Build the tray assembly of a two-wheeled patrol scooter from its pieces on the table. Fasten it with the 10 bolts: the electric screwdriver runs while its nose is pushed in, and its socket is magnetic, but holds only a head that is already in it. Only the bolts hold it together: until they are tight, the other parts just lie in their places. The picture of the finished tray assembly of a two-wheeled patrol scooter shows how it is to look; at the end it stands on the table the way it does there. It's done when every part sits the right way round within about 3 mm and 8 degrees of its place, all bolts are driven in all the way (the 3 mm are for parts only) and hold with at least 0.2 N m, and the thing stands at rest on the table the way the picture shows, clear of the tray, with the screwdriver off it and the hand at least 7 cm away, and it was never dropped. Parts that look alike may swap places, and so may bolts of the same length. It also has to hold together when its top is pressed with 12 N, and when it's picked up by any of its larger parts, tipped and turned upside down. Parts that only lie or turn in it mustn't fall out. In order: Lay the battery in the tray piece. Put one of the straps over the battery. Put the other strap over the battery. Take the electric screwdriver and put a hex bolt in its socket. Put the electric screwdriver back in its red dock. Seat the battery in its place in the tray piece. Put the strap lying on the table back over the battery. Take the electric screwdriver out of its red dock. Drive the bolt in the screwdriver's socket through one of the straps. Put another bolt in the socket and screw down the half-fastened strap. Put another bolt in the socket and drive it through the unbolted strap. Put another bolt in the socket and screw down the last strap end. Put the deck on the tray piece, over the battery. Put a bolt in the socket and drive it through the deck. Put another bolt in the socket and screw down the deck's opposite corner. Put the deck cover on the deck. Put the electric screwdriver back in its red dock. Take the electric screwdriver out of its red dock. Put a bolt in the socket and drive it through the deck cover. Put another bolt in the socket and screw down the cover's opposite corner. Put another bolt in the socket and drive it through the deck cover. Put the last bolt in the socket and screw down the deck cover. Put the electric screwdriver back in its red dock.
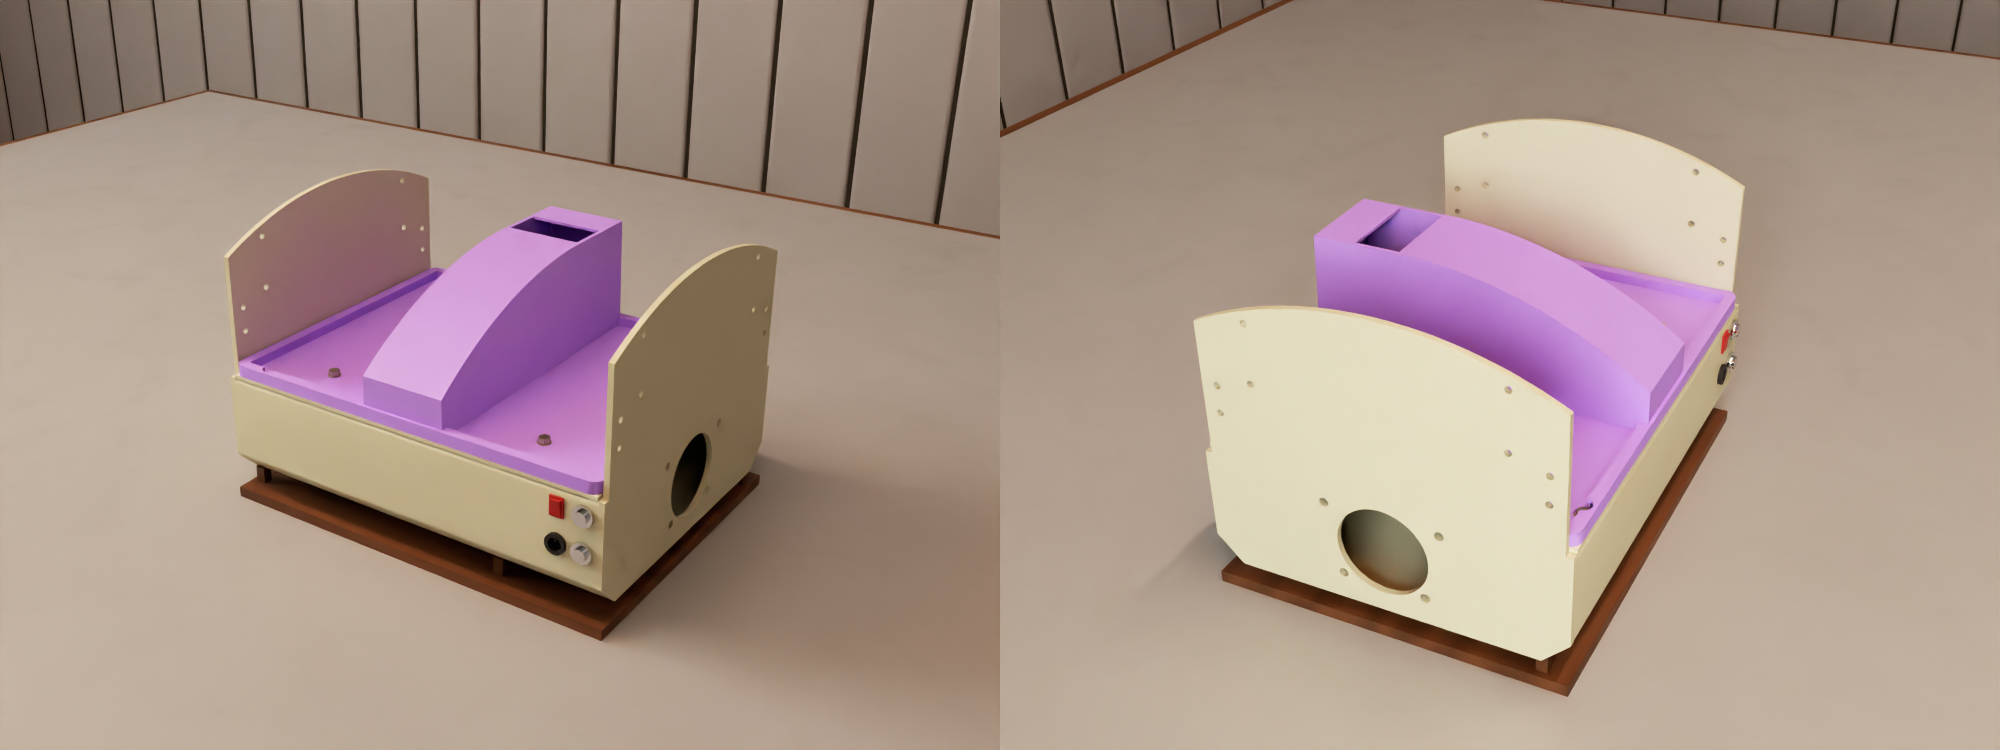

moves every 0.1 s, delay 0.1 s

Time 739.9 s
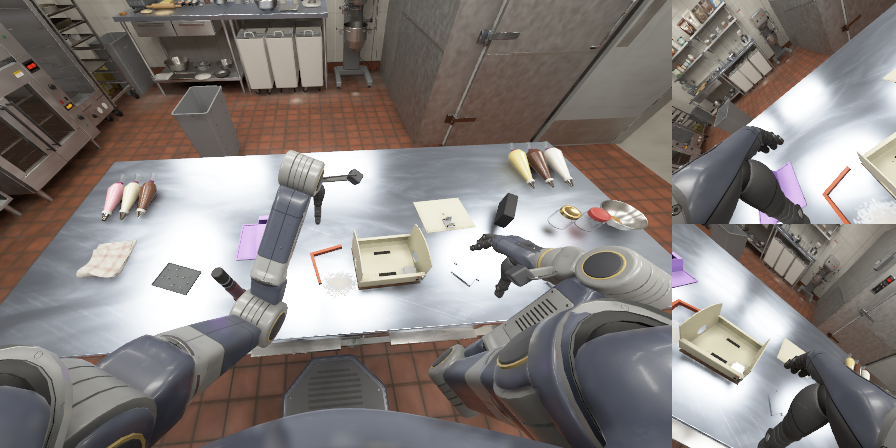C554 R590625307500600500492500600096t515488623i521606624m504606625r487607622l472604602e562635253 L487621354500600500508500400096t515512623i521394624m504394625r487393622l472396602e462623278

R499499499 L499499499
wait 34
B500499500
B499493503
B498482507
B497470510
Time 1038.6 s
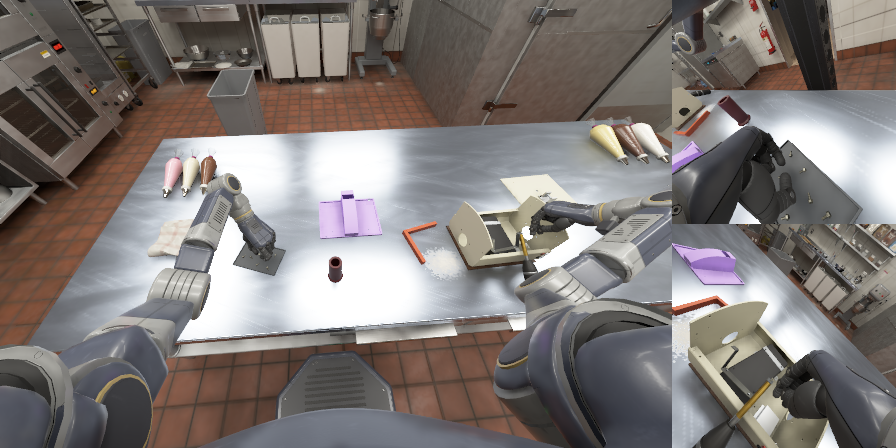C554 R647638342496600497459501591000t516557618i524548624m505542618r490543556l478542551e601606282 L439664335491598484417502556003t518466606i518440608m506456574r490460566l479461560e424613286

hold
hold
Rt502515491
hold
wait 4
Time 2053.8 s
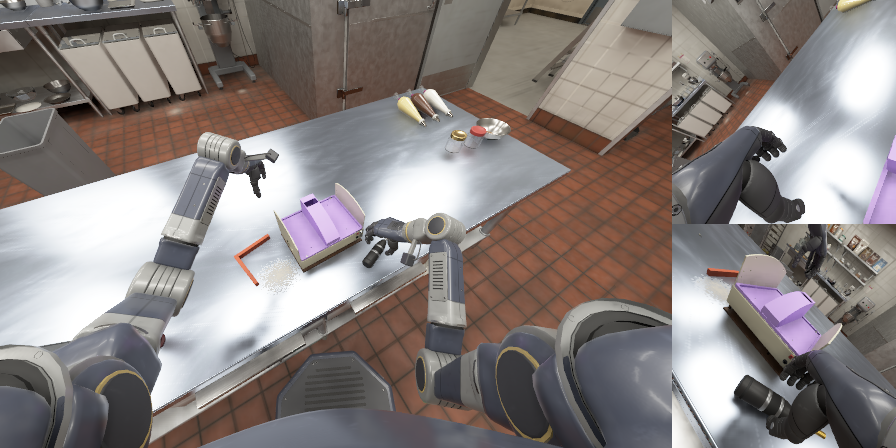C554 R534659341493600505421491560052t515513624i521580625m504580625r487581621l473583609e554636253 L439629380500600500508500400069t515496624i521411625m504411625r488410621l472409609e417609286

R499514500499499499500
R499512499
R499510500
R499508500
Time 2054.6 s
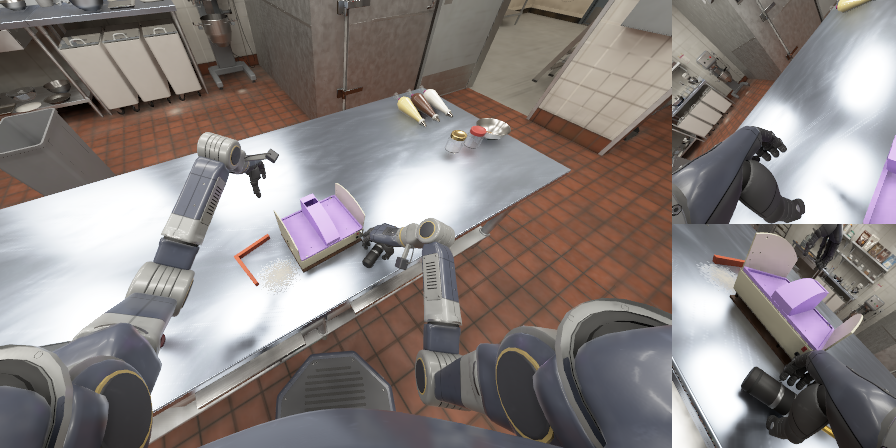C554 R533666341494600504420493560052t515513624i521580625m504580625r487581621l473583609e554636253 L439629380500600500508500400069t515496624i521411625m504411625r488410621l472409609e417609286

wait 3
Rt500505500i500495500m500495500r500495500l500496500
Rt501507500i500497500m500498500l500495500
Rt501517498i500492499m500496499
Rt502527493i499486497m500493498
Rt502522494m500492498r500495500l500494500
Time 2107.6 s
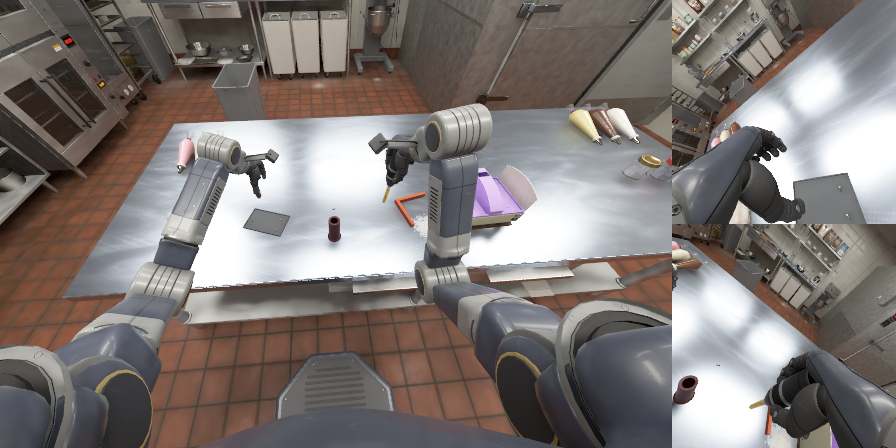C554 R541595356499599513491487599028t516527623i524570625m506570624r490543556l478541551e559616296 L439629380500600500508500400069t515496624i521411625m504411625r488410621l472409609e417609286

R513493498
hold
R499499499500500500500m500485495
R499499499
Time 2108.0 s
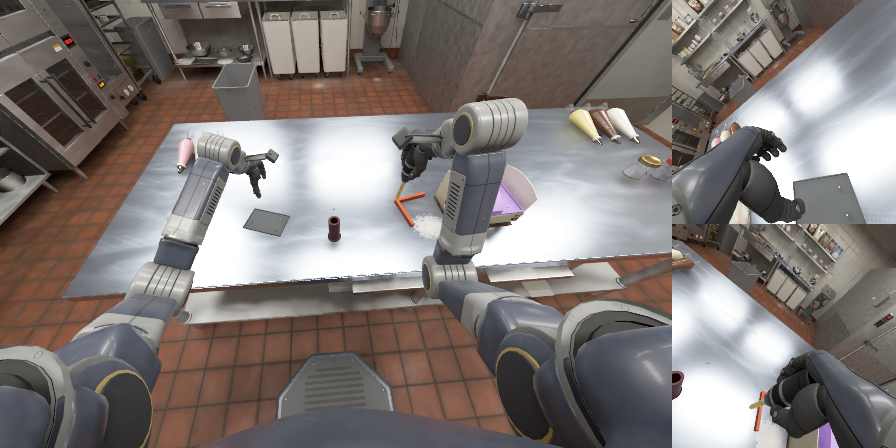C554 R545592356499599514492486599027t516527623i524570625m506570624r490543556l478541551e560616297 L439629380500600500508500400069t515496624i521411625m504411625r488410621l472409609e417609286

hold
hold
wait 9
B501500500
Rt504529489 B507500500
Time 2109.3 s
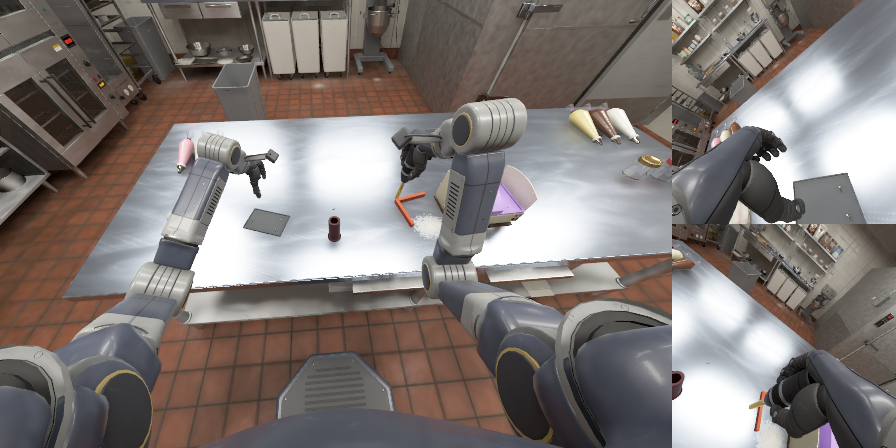C554 R545593356499599514492486599028t516527623i524570625m507570624r490543556l478541551e560616297 L439629380500600500508500400069t515496624i521411625m504411625r488410621l472409609e417609286

Rm499485494 B518499500
B529498500
B538498501
Rt502529489 B544498501
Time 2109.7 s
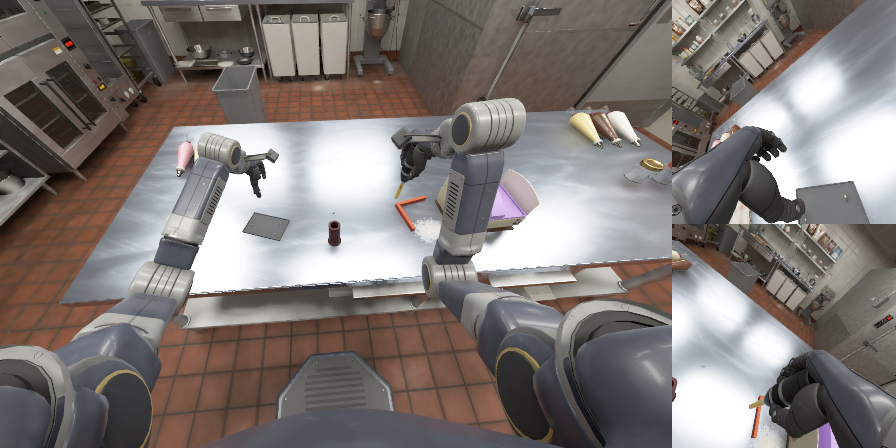C554 R545592357499599514492486599027t517527623i524570625m506569624r490543556l478541551e560616301 L439629381500600500508500400069t515496624i521411625m504411625r488410621l472409609e417609290

B547498500
B545498500
B540498500
B533499500
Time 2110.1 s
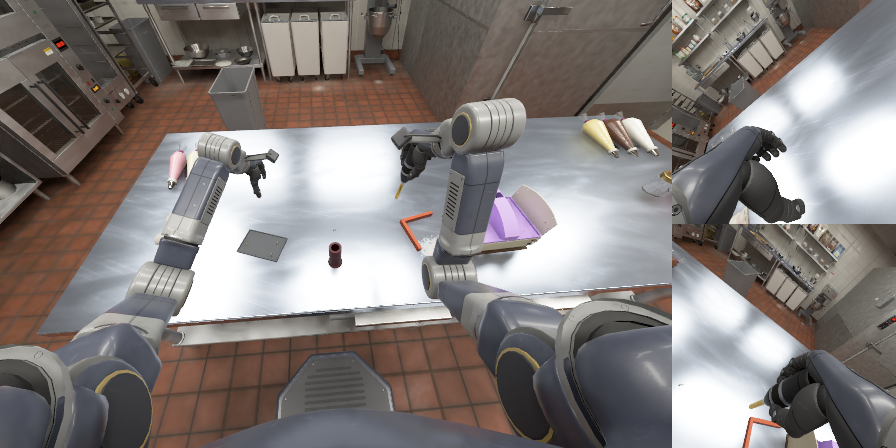C554 R545593356499599513492486599027t517527623i524570625m506569624r490543556l478541551e560616298 L439630380500600500508500400069t515496624i521411625m504411625r488410621l472409609e417609287

B524499500
B512499500
hold
hold
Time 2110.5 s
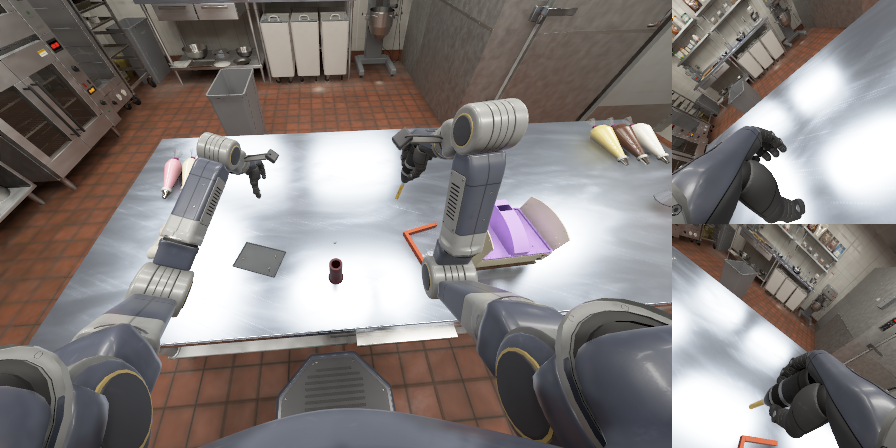C554 R545593355499599513492487599027t517527623i524570625m506569624r490543556l478541551e560616295 L440629379500600500508499400069t515496624i521411625m504411625r488410621l472409609e417609284

Rt501529489
hold
hold
Ri498485497
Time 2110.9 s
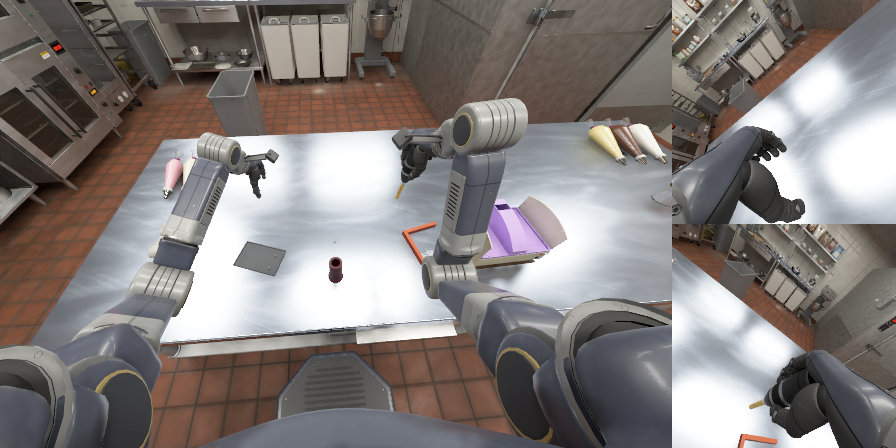C554 R545592356499599514492486599027t516527623i524570625m506569624r490543556l478541551e560616297 L439629380500600500508500400069t515496624i521411625m504411625r488410621l472409609e417609286

hold
hold
Rt503529489
hold
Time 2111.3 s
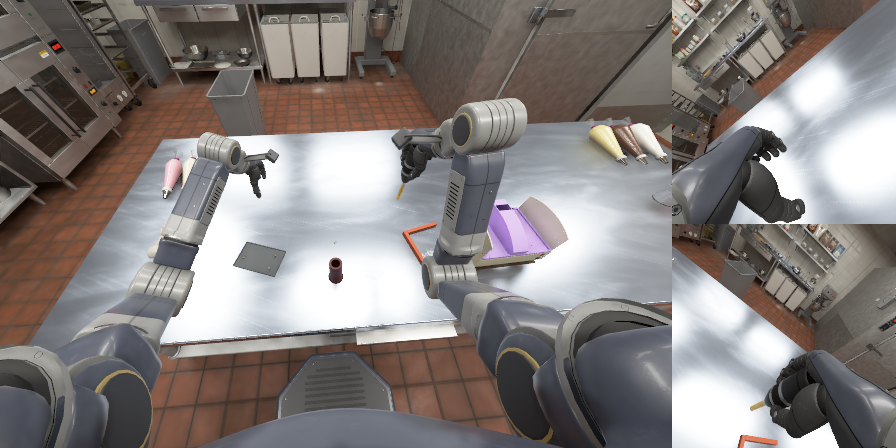C554 R545592356499599514492486599027t516527623i524570625m506569624r490543556l478541551e560616297 L439629380500600500508500400069t515496624i521411625m504411625r488410621l472409609e417609286

hold
hold
hold
hold
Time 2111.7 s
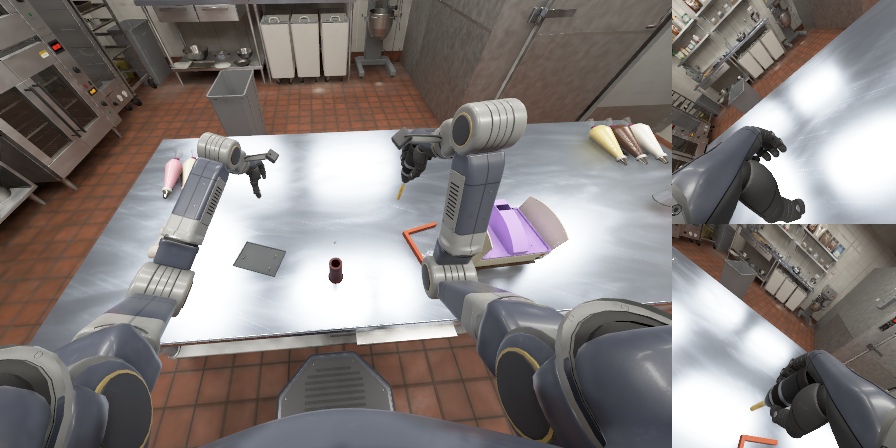C554 R545593356499599514492486599027t516527623i524570625m506569624r490543556l478541551e560616297 L439629380500600500508500400069t515496624i521411625m504411625r488410621l472409609e417609286

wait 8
Ri498485495
hold
hold
hold
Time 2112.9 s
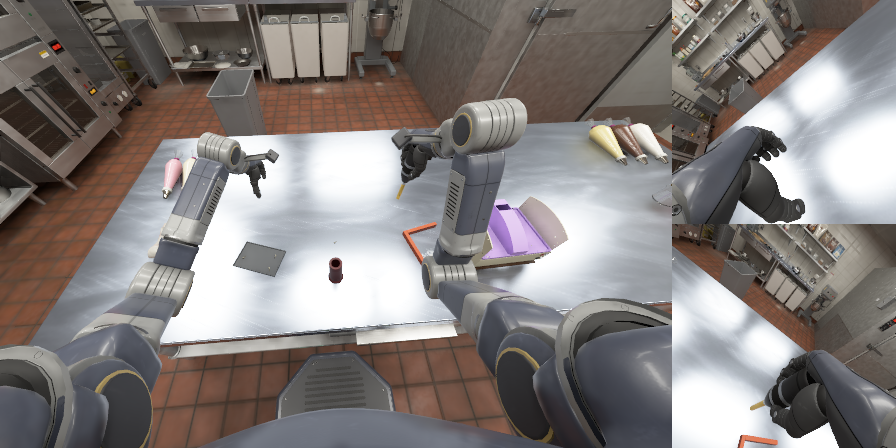C554 R545593356499599514492486599027t516527623i524569625m506569624r490543556l478541551e560616297 L439629380500600500508500400069t515496624i521411625m504411625r488410621l472409609e417609286

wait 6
Rt504529489
hold
hold
Ri498485496
hold
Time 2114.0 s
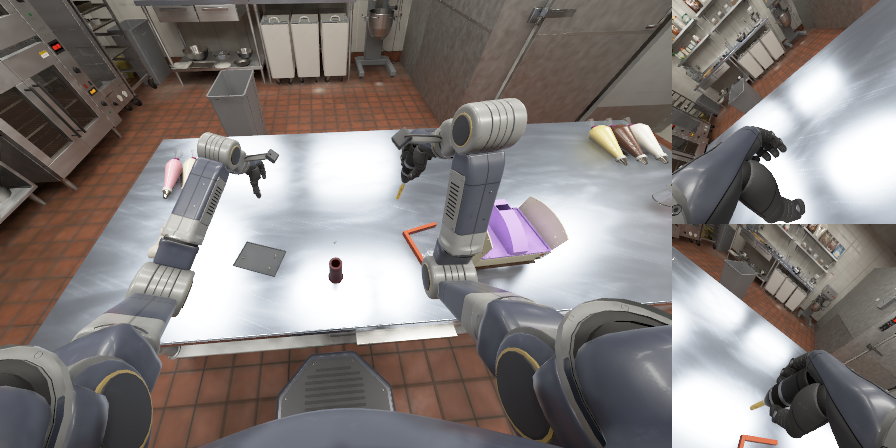C554 R545593356499599514492486599027t517527623i524570625m506569624r490543556l478541551e560616297 L439629380500600500508500400069t515496624i521411625m504411625r488410621l472409609e417609286

hold
Rt502529489
hold
hold
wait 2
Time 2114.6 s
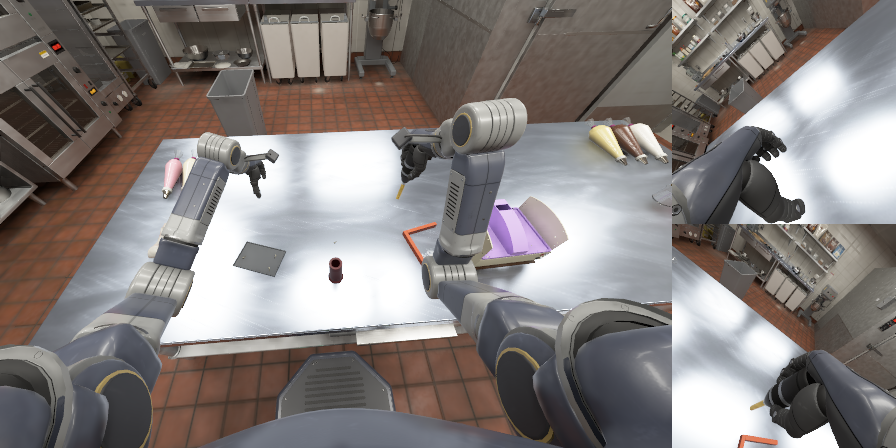C554 R545593356499599514492486599027t516527623i524570625m506569624r490543556l478541551e560616297 L439629380500600500508500400069t515496624i521411625m504411625r488410621l472409609e417609286

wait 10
Rm500485494
hold
hold
hold
hold
hold
Lt500501500i500499500m500501500
Lt500505501i499494501m500514496r500509499l501502501
Lt499510501i496488500m501534481r500528490l503522502
Lt500513499i495487498m502539463r502545467l506546488
Lt500511498i496491498m502527461r503538454l506547464
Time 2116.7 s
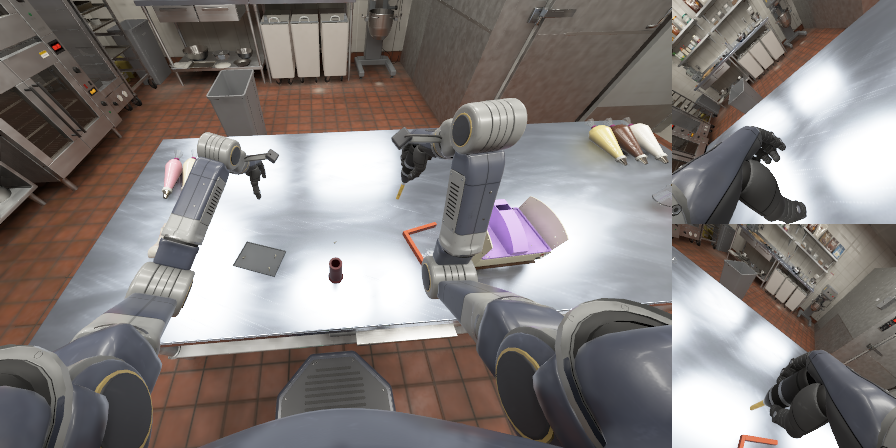C554 R545593356499599514492486599027t516527623i524570625m506569624r490543556l478541551e560616297 L439629380500600500508500400070t515504625i518401626m505438612r487431615l474424611e417609286

Lm501511475r502519461l503526453
Lr501504481l501506466
Lm500502493l499499486
Lm500501494r500500498l500500496
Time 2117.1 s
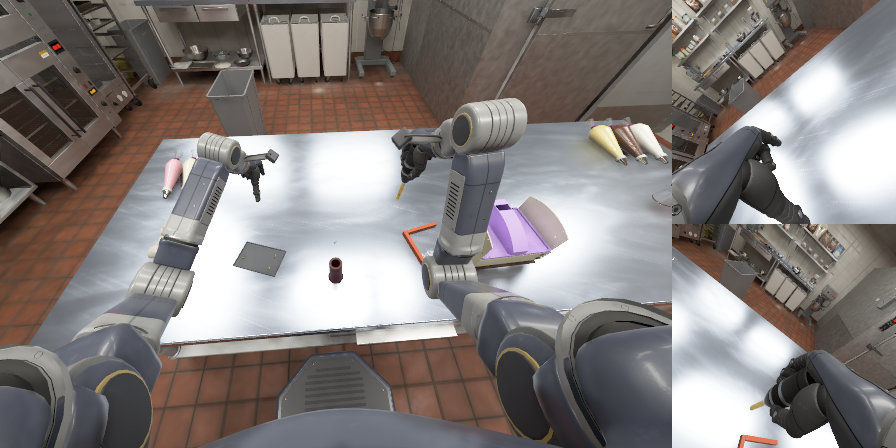C554 R545593356499599514492486599027t516527623i524570625m506569624r490543556l478541551e560616297 L439629380500600500508500400072t515512623i516395624m506456579r490460570l479462563e417609286

Lr500500496l500500498
hold
hold
Lt500495502i499511502
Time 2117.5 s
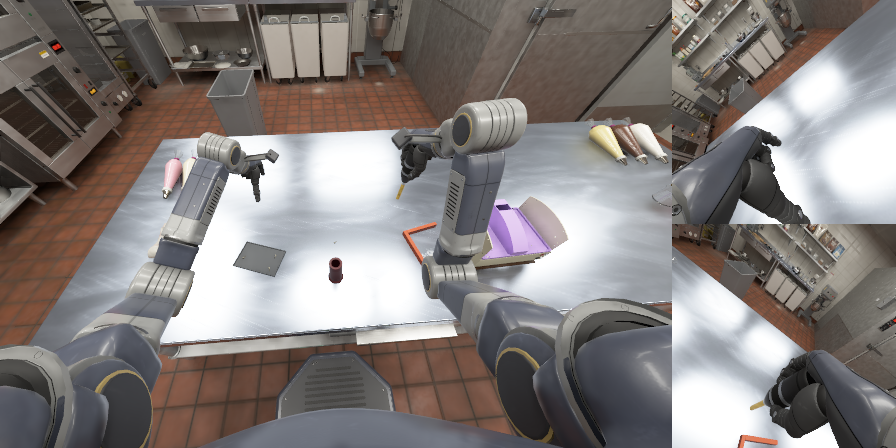C554 R545593356499599514492486599027t516527623i524570625m506569624r490543556l478541551e560616297 L439629380500600500508500400072t515512623i516395624m506457574r490460567l478461560e417609286

Lt500488501i499517498
Li500515497
Lt500489499i500512488
Lt500490494i501512485
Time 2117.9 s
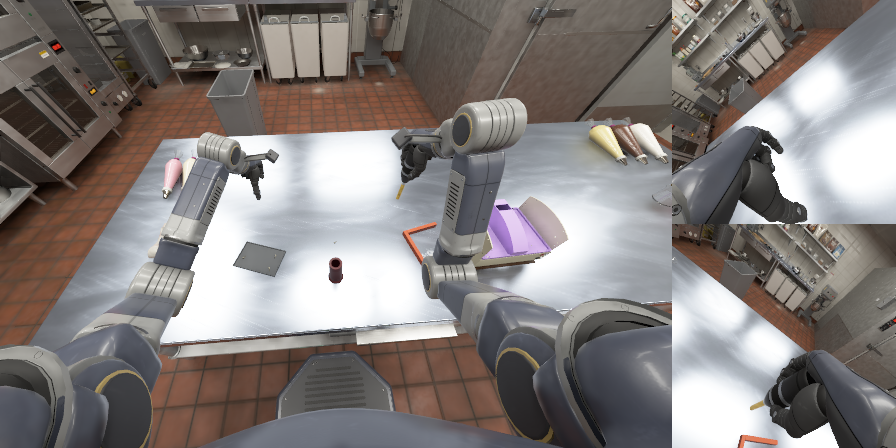C554 R545593356499599514492486599027t516527623i524570625m506569624r490543556l478541551e560616297 L439629380500600500508500400049t515499624i515415620m506457574r490460566l478461560e417609286

Lt500488487i501511488
Lt501489484i502510494
Lt501489488i501509499
Lt501488494i502512500
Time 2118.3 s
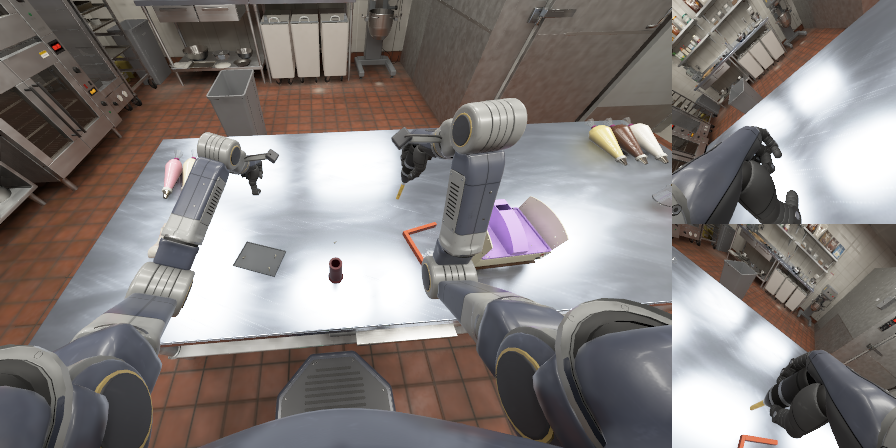C554 R545593356499599514492486599027t516527623i524570625m506569624r490543556l478541551e560616297 L439629380500600500508500400026t516484608i517429608m506457574r490460566l478461560e417609286

Lt501490498i501511500
Lt501490499i501506499
Li500503500
Lt500493500
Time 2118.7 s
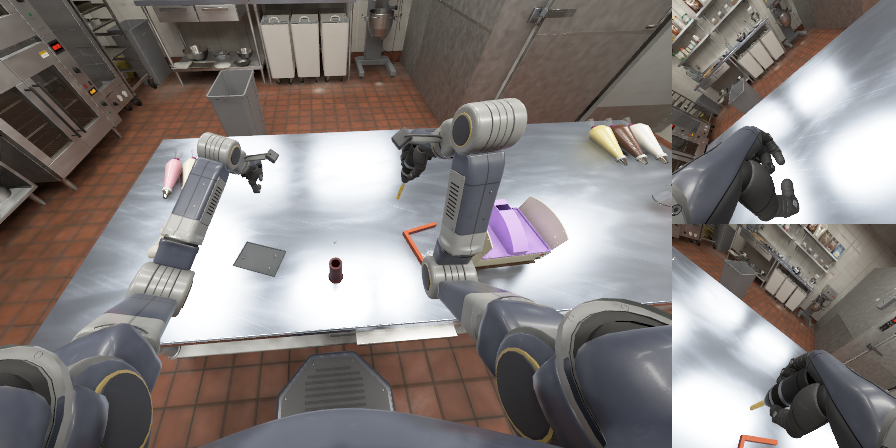C554 R545593356499599514492486599027t516527623i524570625m506569624r490543556l478541551e560616297 L439629380500600500508500400009t517471606i518439608m506457574r490460566l478461560e417609286

Lt499500500i500502499
Lt500498498i501508496m500499499r500499498l501499498
Lt502491494i503514492m500500497r500500497l501500497
Lt502484492i503516491m500500497r500500497l501500497
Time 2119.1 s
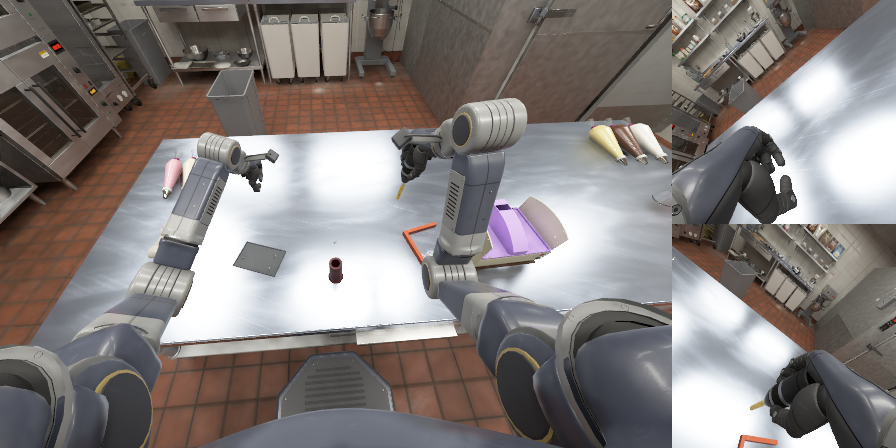C554 R545593356499599514492486599027t516527623i524570625m506569624r490543556l478541551e560616297 L439629380500600500508500400000t518467604i520446604m506457572r490460565l479461558e417609286

Lt500504502i499493503m500500499r500500499l500500499
Lt499504504m500500503r500500502l500500502
Li498490505l500500502
Li499497502l500500502
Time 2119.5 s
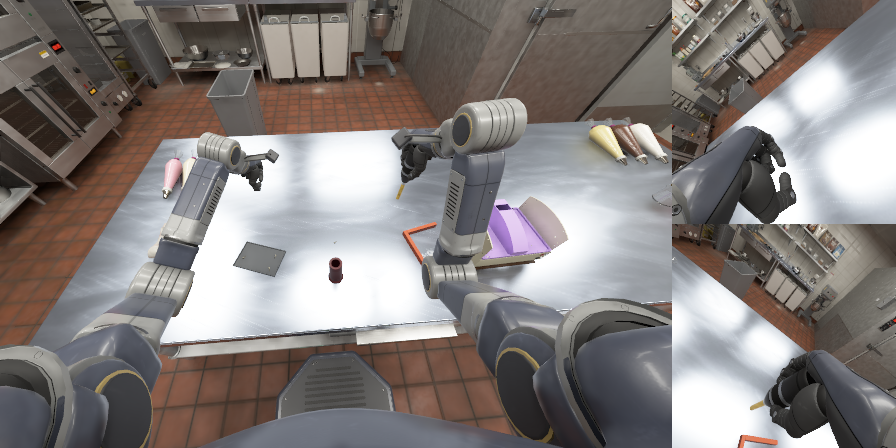C554 R545593356499599514492486599027t516527623i524570625m506569624r490543556l478541551e560616297 L439629380500600500508500400003t517466606i519440607m506457574r490460565l479461559e417609286

hold
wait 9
R505498504
R512497512
R520496520
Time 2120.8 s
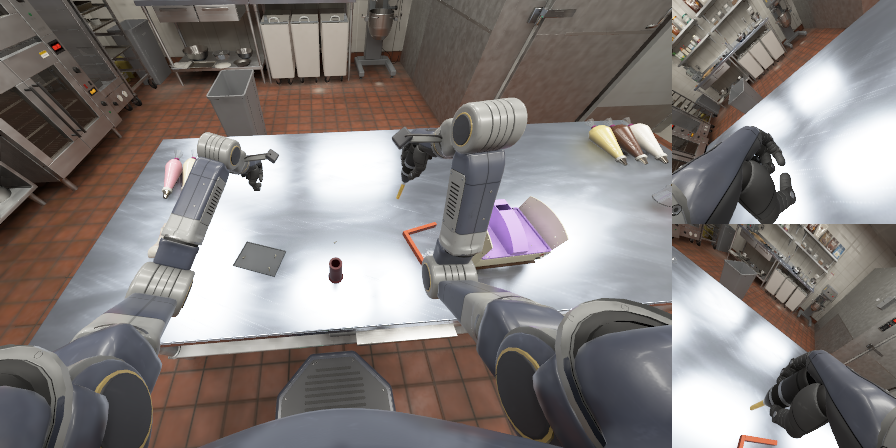C554 R547592358499599514492486599027t516527623i524570625m506569624r490543556l478541551e561615297 L439629380500600500508500400003t517466606i518440608m506457574r490460566l479461559e417609286

R526495527
R528494530
R526493529m500485493
R522493524
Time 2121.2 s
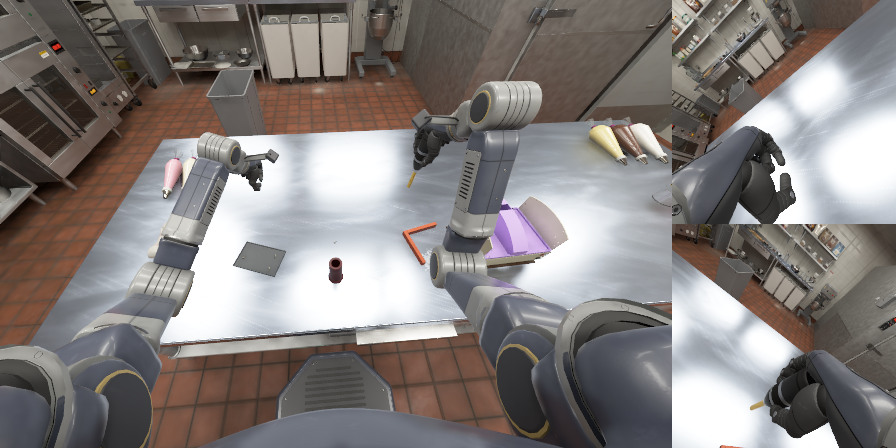C554 R558591371499599513492487599027t516527623i524570625m506569624r490543556l478541551e566609302 L439629380500600500508500400003t517466606i518440608m506457574r490460566l479461559e417609286

R518493518
R511494510
hold
Ri497485496
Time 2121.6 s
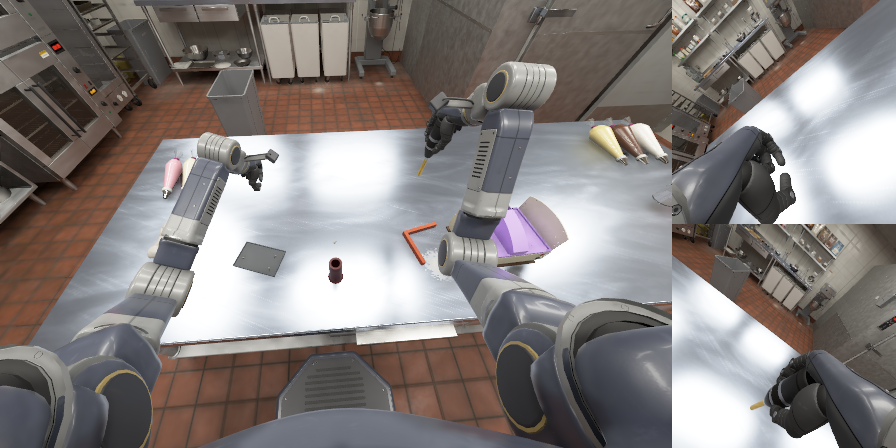C554 R564589378499599513492487599027t516527623i524569625m507569624r490543556l478541551e568606304 L439629380500600500508500400003t517466606i518440608m506457574r490460566l479461559e417609286

hold
hold
hold
hold
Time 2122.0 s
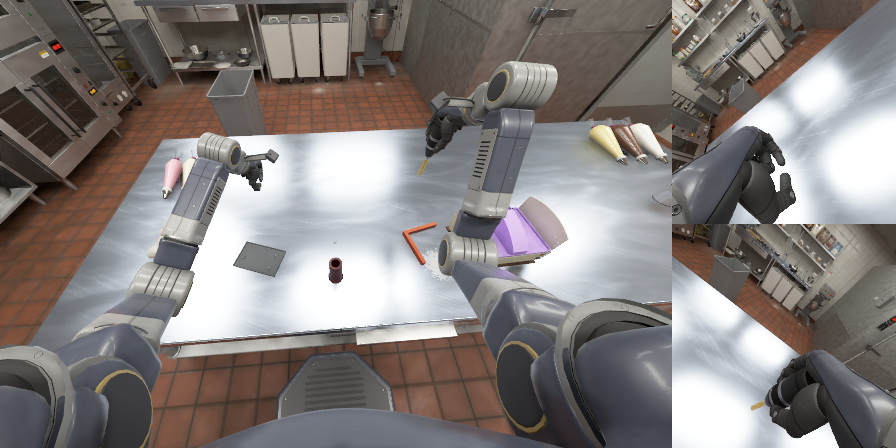C554 R564589378499599514492486599027t516527624i522570625m507569624r490543556l478541551e568606304 L439629380500600500508500400003t517466606i518440608m506457574r490460566l479461559e417609286

B500499500
B500491500
B500479500
B499467500
Rt502529489 B499457500
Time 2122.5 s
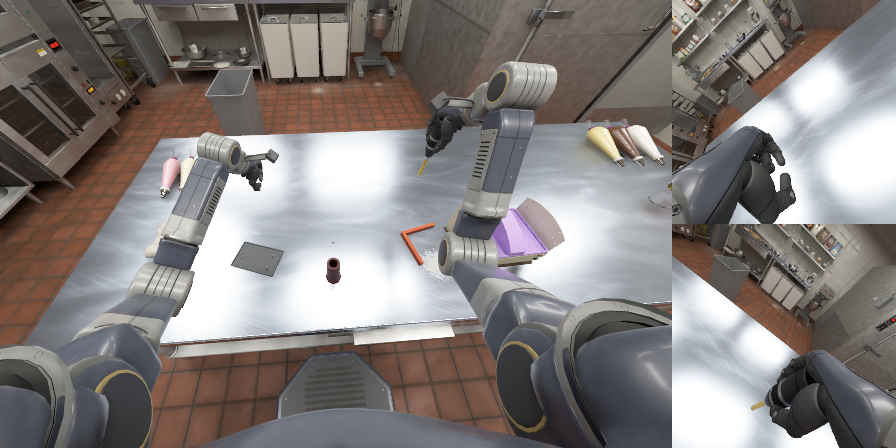C554 R565589378499599514492486599027t516527624i522570625m507569624r490543556l478541551e572606304 L440629380501600500508500400003t517466606i518440608m506457574r490460566l479461559e421609286

R506500499 B499449499
B499443499
B498441500
B498441500
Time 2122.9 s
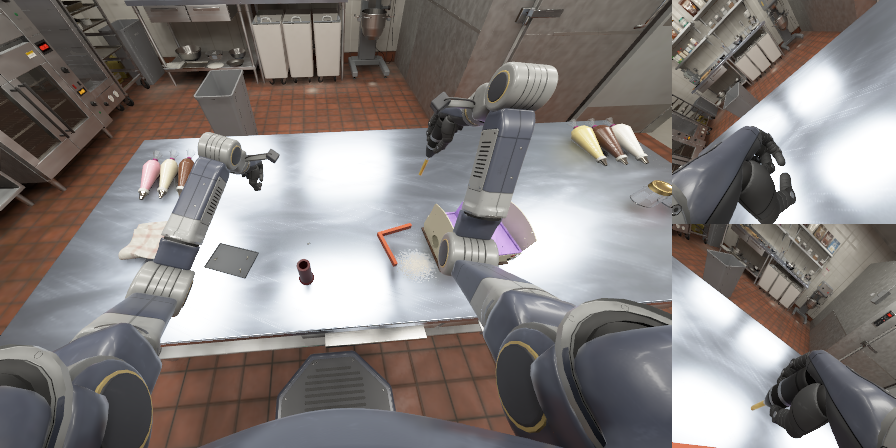C554 R565589378499599514492486599027t516527624i522570625m507569624r490543556l478541551e571606304 L440629380500600500508500400003t517466606i518440608m506457574r490460566l479461559e420609286

B499444500
B499450500
Rm499485494 B499458500
B499468499
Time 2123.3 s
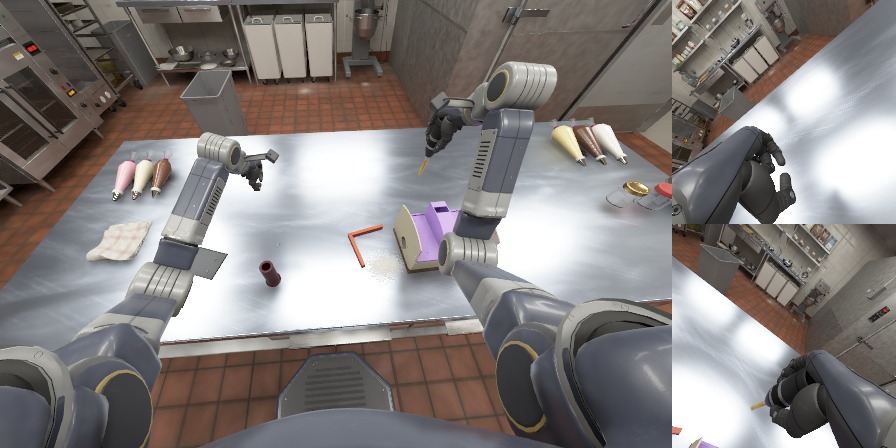C554 R564590378498599514492486599027t516527624i522570625m507569624r490543556l478541551e569606304 L439629380500600500508500400003t517466606i518440608m506457574r490460566l479461559e418609286

B500480500
Ri499485496
hold
hold
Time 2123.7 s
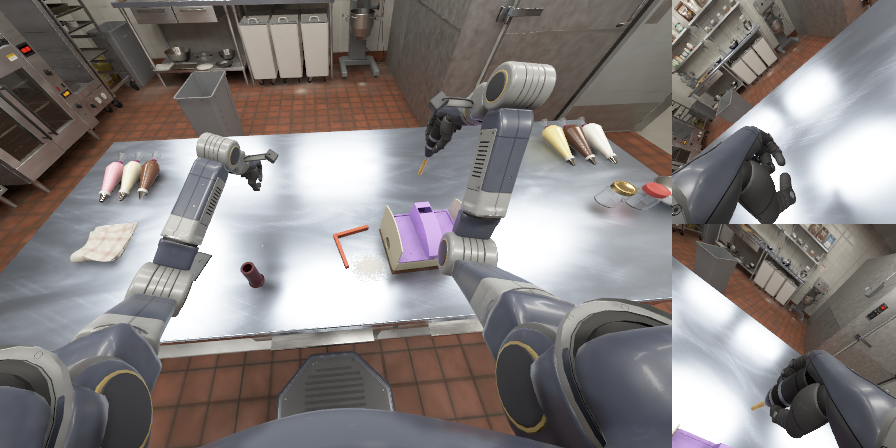C554 R564589378498599514492486599027t516527624i523570625m506569624r490543556l478541551e566606304 L438629380500600500508500400003t517466606i518440608m506457574r490460566l479461559e415609286

hold
hold
Rt501529489
hold
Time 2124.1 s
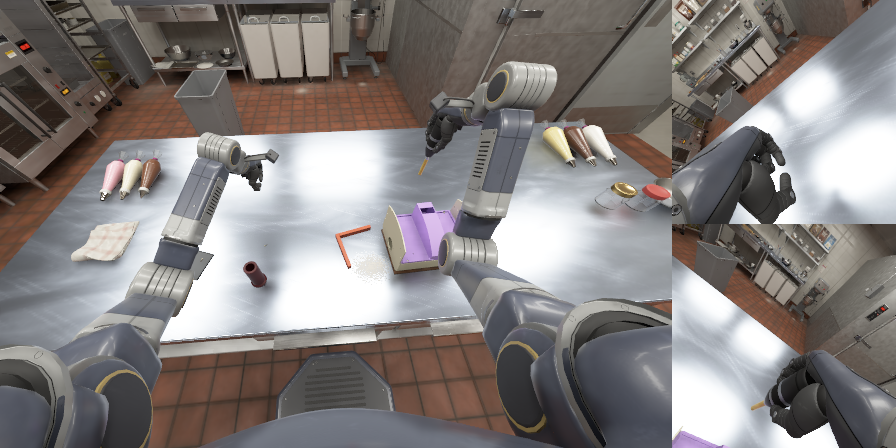C554 R564589378499599514492486599027t516527623i523570625m506569624r490543556l478541551e568606304 L439629380500600500508500400003t517466606i518440608m506457574r490460566l479461559e417609286

hold
hold
Rt503529490
hold
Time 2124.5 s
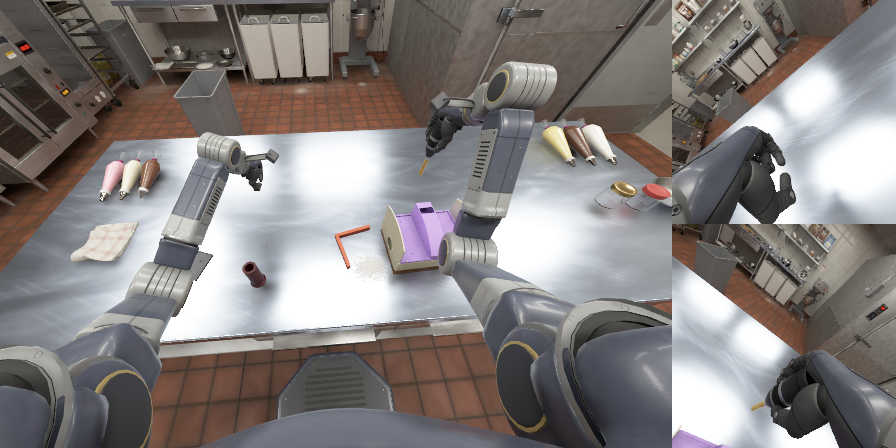C554 R565589378499599514492486599027t515527623i523569625m506569624r490543556l478541551e568606304 L439629380500600500508500400003t517466606i518440608m506457574r490460566l479461559e417609286

Rt504529489
Ri498486496
hold
hold
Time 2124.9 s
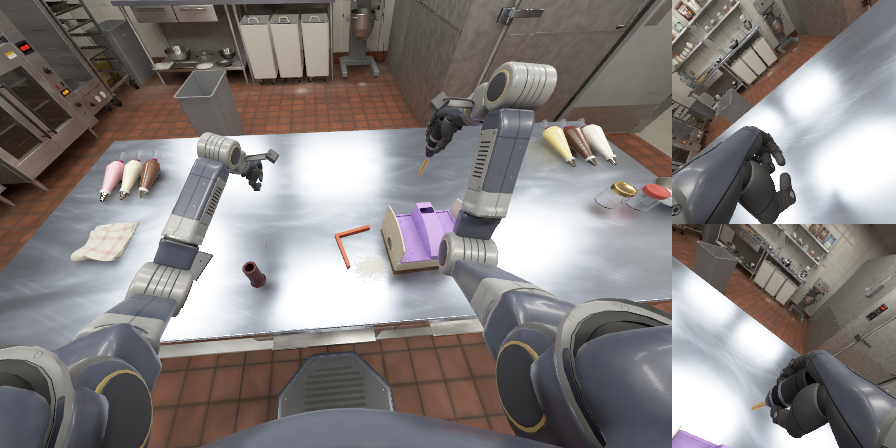C554 R564589378499599514492486599027t515527624i523569625m506569624r490543556l478541551e568606304 L439629380500600500508500400003t517466606i518440608m506457574r490460566l479461559e417609286

hold
L500501496500499500500
L500507490500496501500
L499516482500492503500
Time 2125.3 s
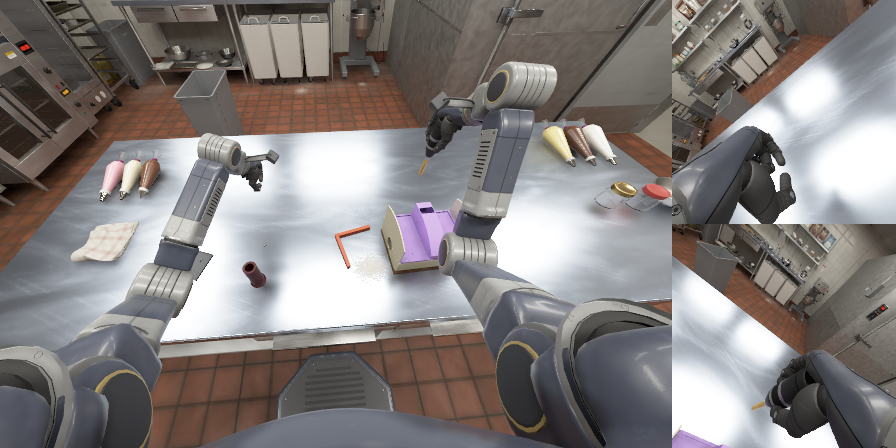C554 R564589378499599514492486599027t515527624i523569625m506569624r490543556l478541551e568606304 L439631378499600500510500401003t517466606i518440608m506457574r490460566l479461559e417611284

L498524475500489504500
L497529472500487505500
L497531472499486505500
L497530472498486505500
